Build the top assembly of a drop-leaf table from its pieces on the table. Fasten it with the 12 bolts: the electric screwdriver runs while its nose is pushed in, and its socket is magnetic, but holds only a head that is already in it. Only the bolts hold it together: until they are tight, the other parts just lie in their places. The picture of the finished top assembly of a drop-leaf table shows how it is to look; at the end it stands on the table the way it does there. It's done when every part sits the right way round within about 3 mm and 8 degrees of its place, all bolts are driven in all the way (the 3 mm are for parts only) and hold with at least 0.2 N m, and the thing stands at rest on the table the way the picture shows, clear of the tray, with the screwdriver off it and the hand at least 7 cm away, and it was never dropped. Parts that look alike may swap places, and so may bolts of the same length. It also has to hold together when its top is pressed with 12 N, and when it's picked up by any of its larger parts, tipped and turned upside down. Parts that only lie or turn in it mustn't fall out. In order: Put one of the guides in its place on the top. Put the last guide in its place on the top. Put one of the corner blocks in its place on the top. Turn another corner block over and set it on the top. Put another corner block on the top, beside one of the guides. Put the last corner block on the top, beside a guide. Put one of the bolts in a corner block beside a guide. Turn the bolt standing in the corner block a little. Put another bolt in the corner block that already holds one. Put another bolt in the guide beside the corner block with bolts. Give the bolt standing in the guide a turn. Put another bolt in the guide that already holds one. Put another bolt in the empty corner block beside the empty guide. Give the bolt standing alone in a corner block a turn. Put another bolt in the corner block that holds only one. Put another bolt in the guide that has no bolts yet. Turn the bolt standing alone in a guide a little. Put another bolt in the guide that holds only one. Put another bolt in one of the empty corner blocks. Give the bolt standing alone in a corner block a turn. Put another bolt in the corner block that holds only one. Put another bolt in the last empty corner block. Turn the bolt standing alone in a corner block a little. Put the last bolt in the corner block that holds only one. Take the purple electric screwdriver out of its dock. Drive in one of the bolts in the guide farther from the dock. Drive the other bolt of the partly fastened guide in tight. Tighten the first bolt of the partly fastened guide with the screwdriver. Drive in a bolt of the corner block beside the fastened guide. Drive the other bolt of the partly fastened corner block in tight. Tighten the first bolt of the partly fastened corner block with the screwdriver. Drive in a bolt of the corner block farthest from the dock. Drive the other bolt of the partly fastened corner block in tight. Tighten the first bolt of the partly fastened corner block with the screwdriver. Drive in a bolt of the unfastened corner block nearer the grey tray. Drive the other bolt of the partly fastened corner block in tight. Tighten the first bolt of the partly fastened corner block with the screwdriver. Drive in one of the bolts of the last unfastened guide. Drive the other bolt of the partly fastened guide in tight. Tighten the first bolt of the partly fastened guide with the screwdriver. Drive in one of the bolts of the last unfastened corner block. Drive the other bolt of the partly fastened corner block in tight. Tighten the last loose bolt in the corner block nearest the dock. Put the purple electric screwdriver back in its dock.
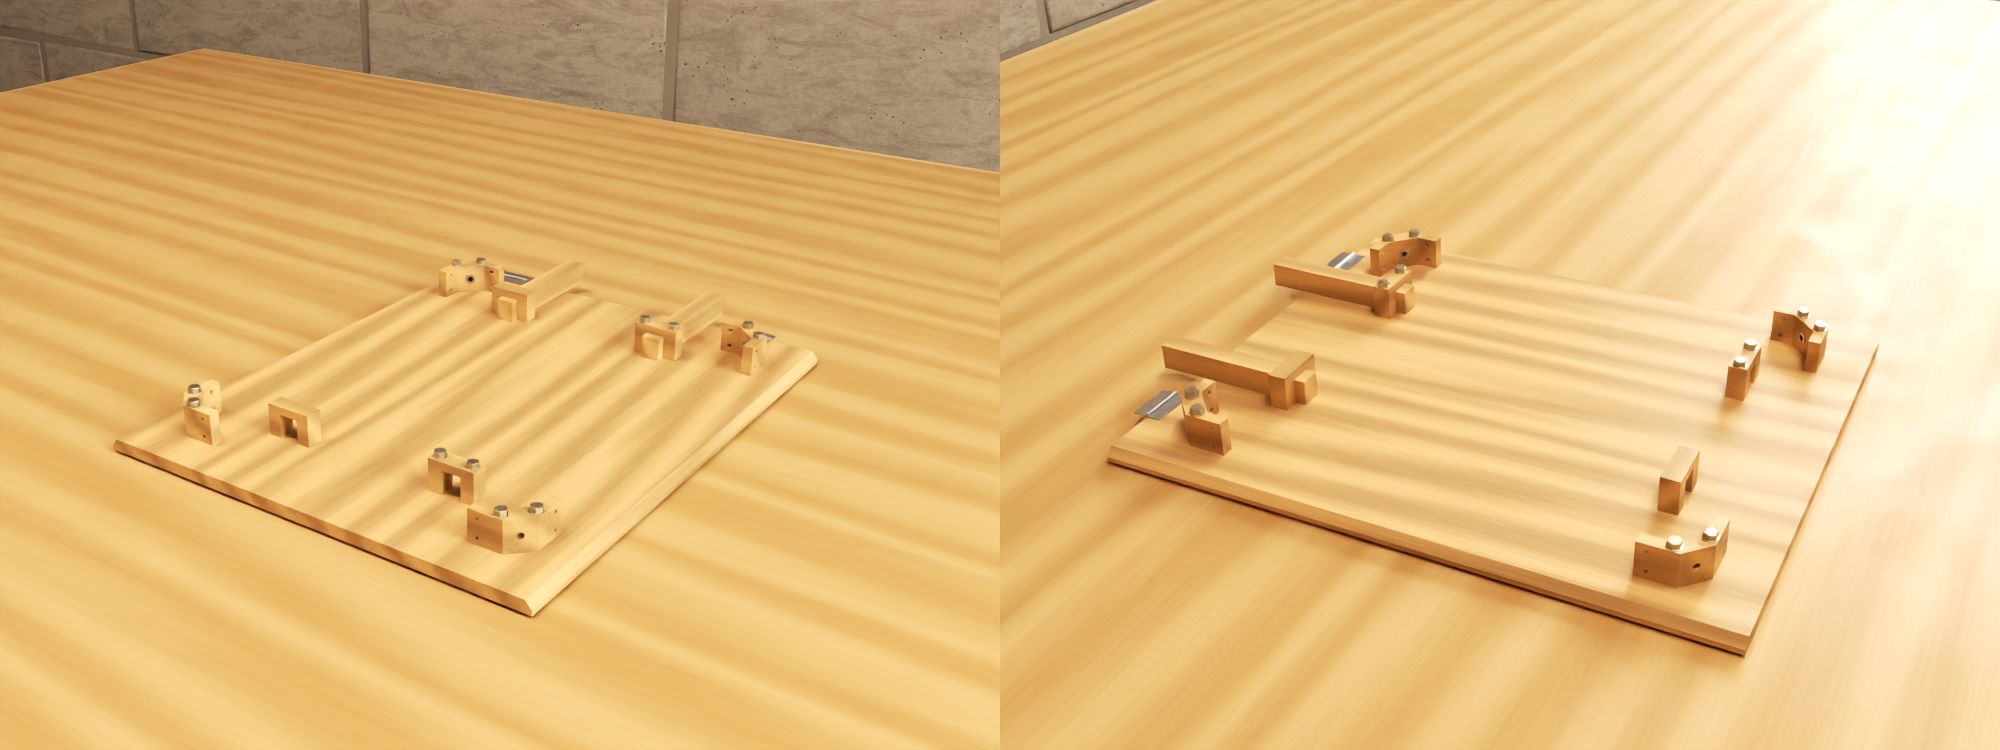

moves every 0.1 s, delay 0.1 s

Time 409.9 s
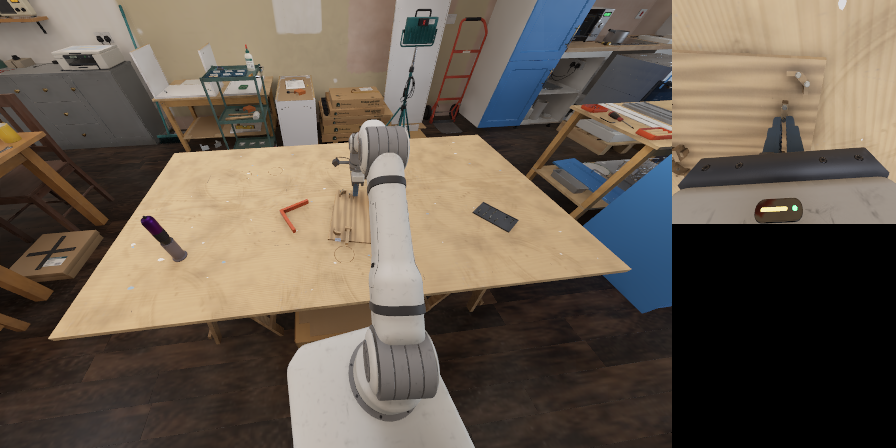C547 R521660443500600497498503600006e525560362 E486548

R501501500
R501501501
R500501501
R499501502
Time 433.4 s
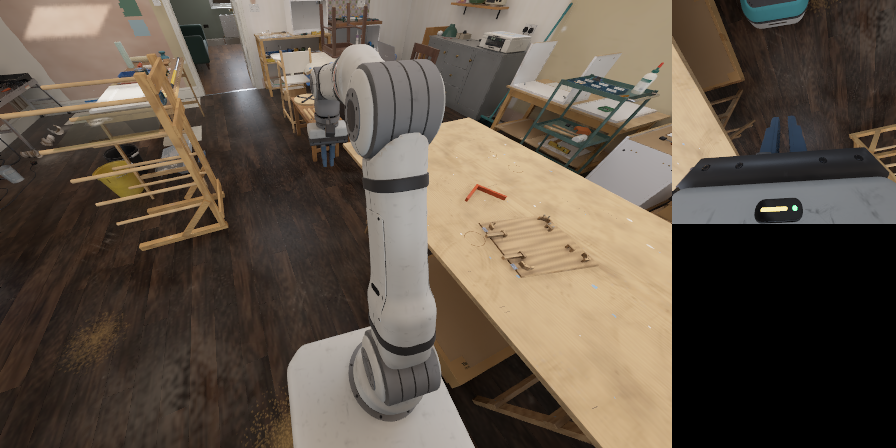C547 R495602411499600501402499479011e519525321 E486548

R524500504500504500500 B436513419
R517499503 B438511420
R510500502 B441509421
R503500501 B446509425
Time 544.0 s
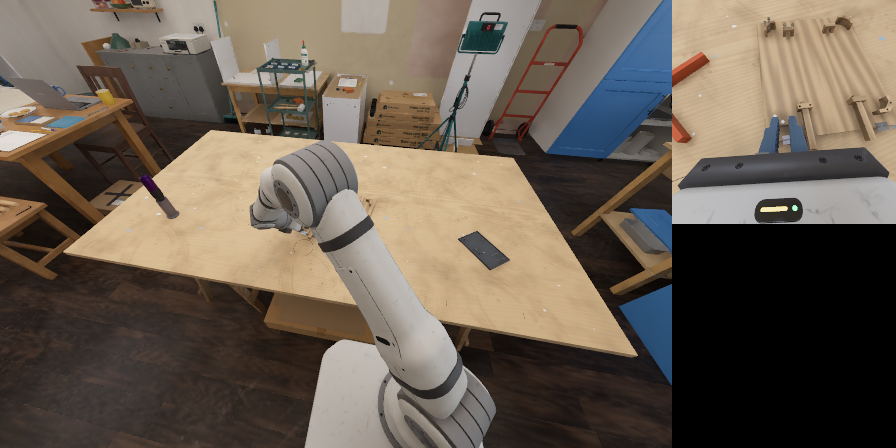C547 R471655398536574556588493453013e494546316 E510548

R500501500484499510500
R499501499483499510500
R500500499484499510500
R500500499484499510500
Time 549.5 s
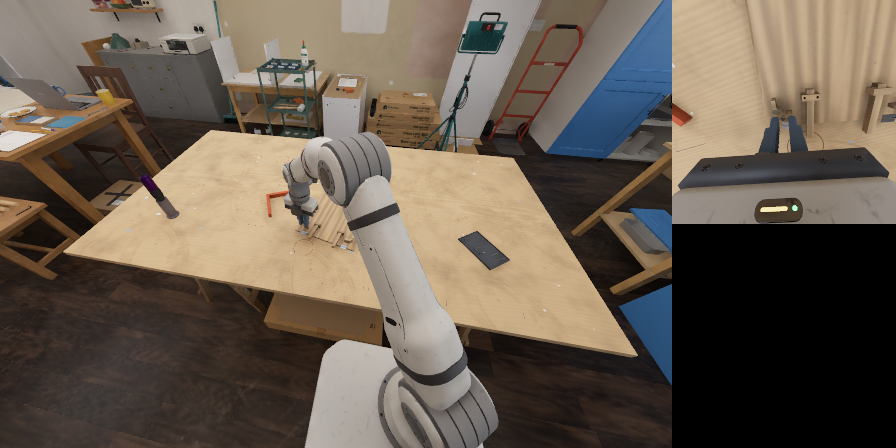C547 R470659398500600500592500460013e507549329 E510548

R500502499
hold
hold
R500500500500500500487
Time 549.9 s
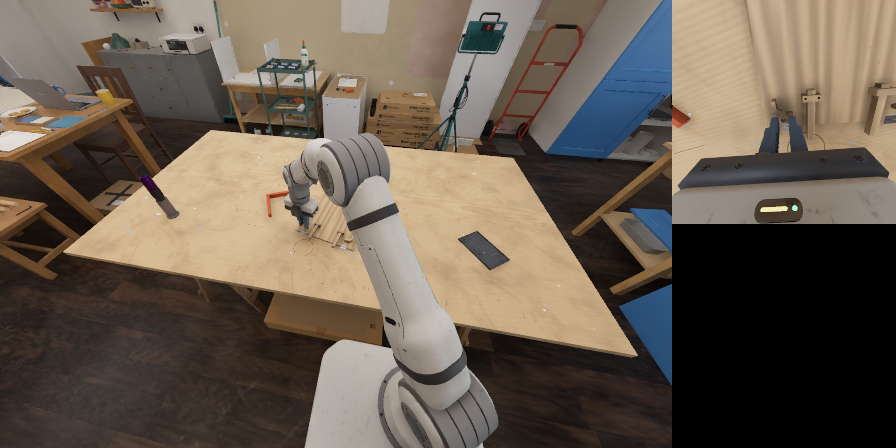C547 R470659398500600500591500460013e507550329 E510548

hold
hold
hold
hold
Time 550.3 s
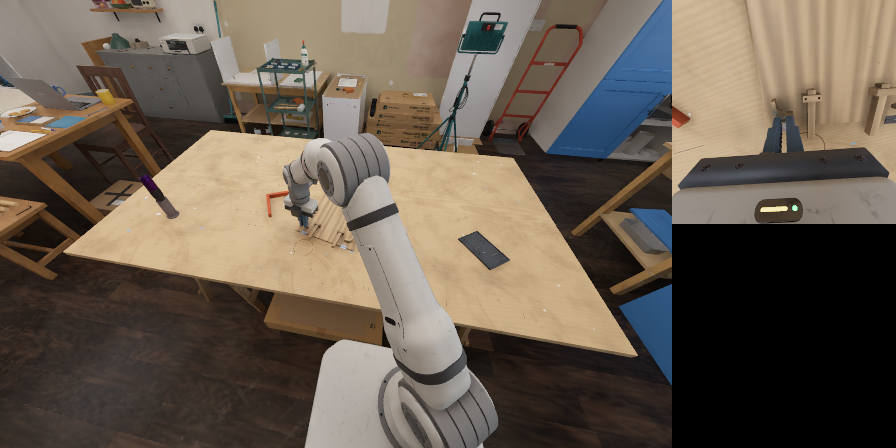C547 R470660398500600500591500460005e507550329 E510548

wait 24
R500500500499500501500
R500499500497500502500
R500500500
R500501500
hold
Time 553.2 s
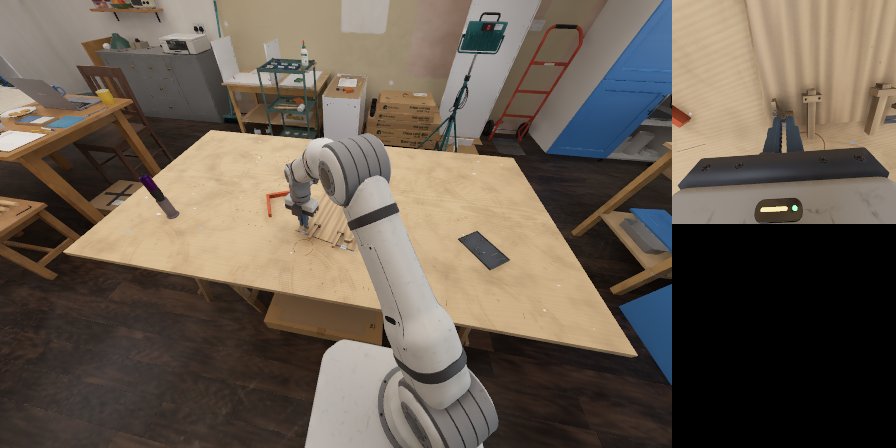C547 R470660398498600497591501460005e507550330 E510548

R500501500
hold
R499501500
hold
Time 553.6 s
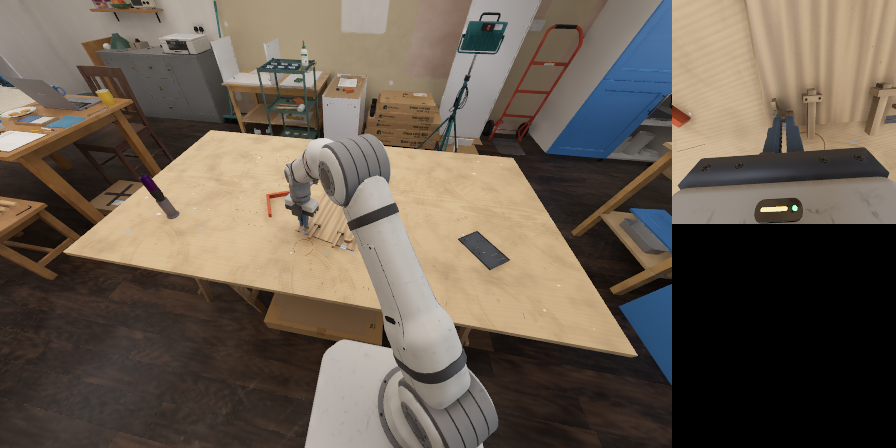C547 R470660398498600497592501460005e507550330 E510548

hold
R500501499
R501501499
hold
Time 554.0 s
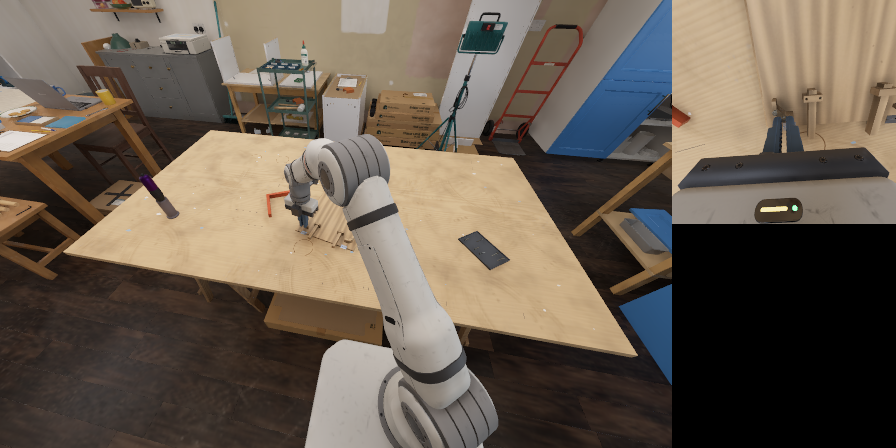C547 R470660398498600497591501460005e507551330 E510548

R501501500
hold
R501501501
hold
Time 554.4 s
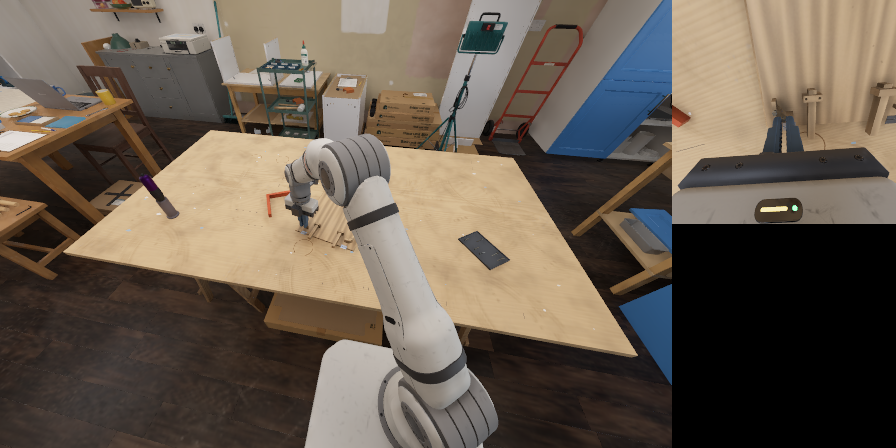C547 R470660398498600497592501460005e507550330 E510548

R500501501
R499501501
R499501500
R499501499
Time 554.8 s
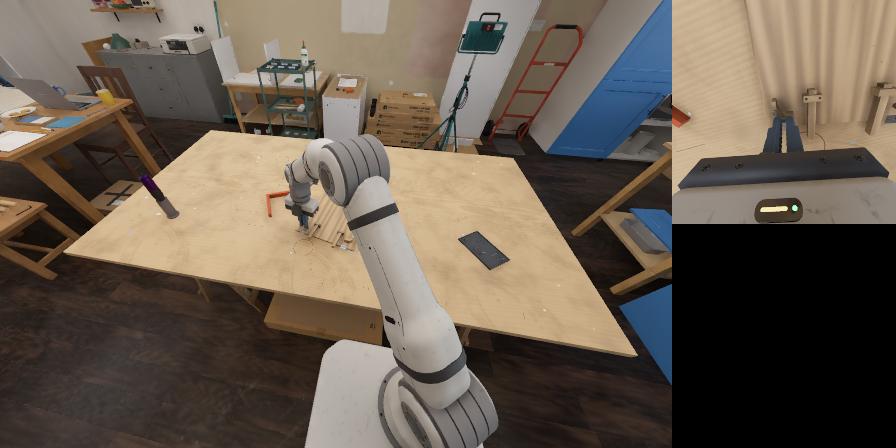C547 R470660398498600497591501460005e507551331 E510548

R500501499
hold
R501501499
R501501500
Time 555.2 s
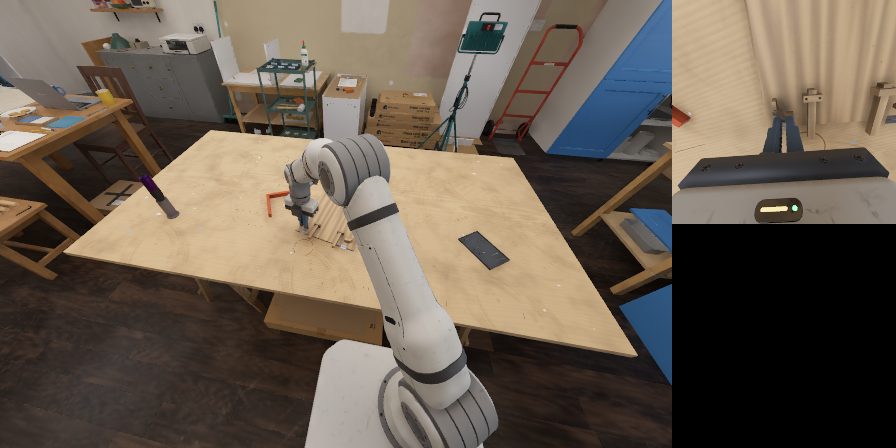C547 R470660398498600497591501460005e507550330 E510548

hold
R501501501
hold
R500501501
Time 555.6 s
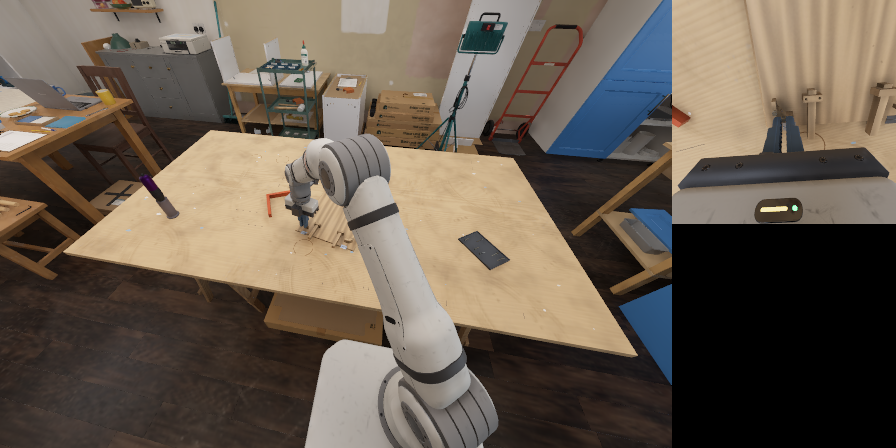C547 R470660398498600497592501460006e507550330 E510548

R500501500
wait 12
R500500500
hold
hold
R500500500500500500514
R500500500500500500505
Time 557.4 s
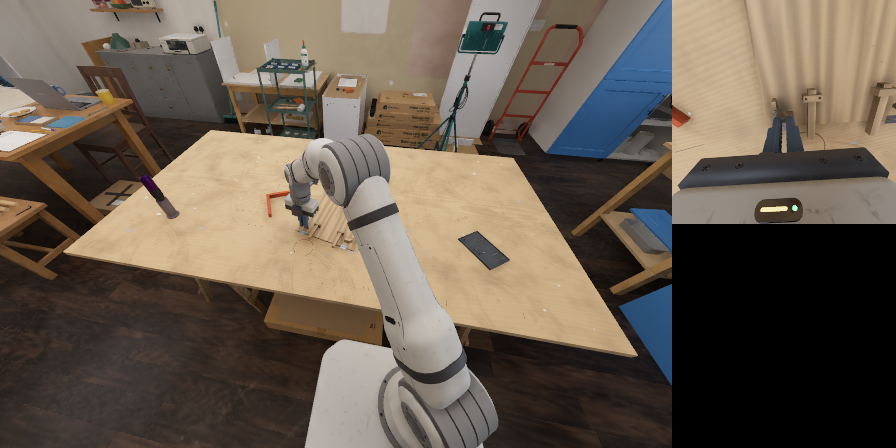C547 R470660398498600497591501460006e507550330 E510548

hold
hold
hold
hold
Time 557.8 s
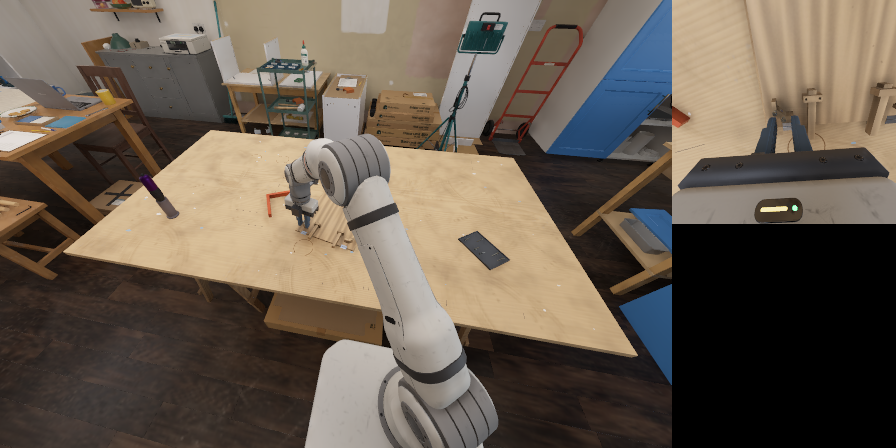C547 R470660398498600497591501460020e507550330 E510548

hold
hold
hold
hold
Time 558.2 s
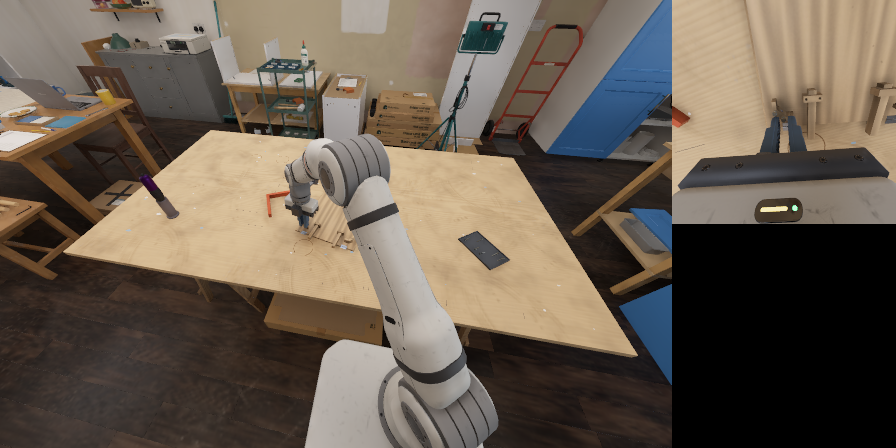C547 R470660398498600497591501460011e507550330 E510548

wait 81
R500499499500500500504
R503494499
R507487499500501501500
R521487497499503502500
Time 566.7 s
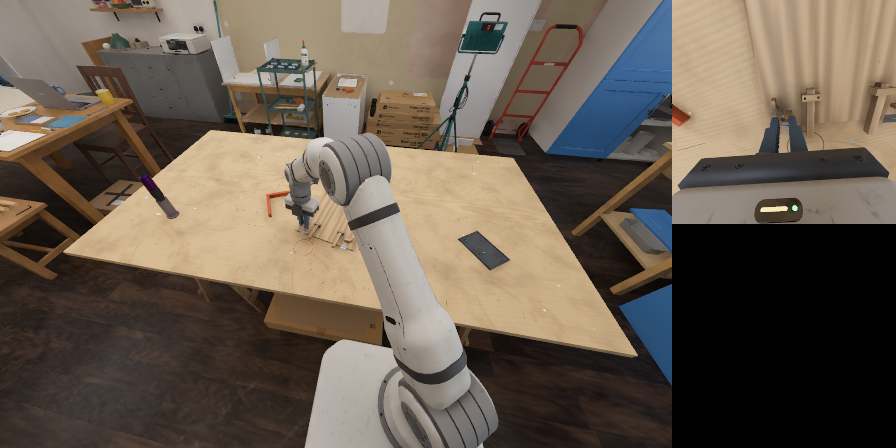C547 R470659398498600497592501460012e508550330 E510548

R537492494498505504497
R549497492497506505500
R553499491497506505500
R554499491497506505500
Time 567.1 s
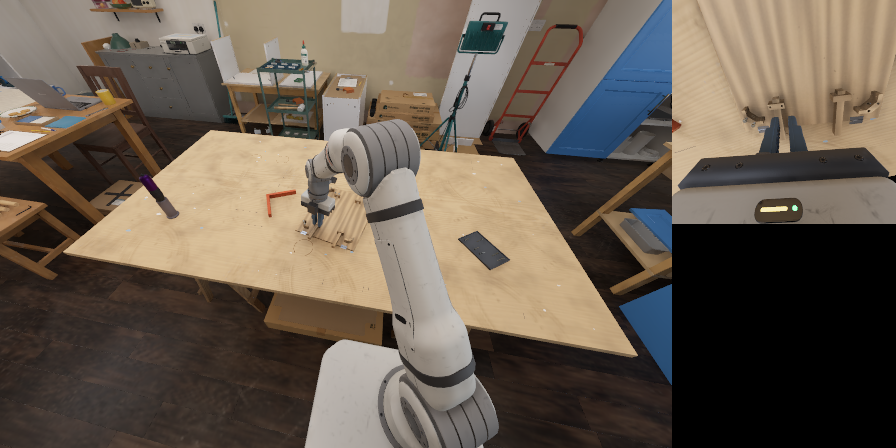C547 R486656396492600495588505453012e516544328 E510548

R554499491497506505500
R554498491497507505500
R554499491496507504500
R554499491496506504500
